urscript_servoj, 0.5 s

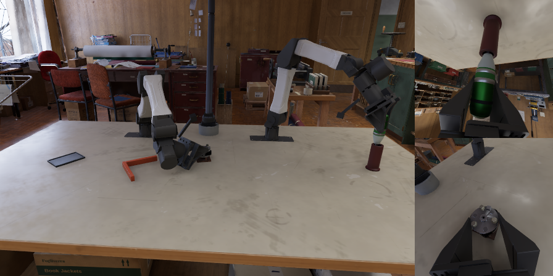R joints 25 49 80 77 37 59, 323 -2 52, -57 62 -54, 73 68 0, 56. L joints -49 7 98 31 90 0, 352 633 155, 46 52 -72, -75 66 -1, 36. Camera 1361 104 476, -94 -8 -35, -8 100 0
servoj([0.4353, 0.8506, 1.3925, 1.3462, 0.6402, 1.0294]) # right
rq_move(65) # right
servoj([-0.8537, 0.1265, 1.7063, 0.5441, 1.5627, -0.0014]) # left
rq_move(131) # left

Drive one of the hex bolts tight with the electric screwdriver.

rq_move(99) # right
servoj([-0.8537, 0.1603, 1.3484, 0.8624, 1.5632, -0.0014]) # left
rq_move(166) # left
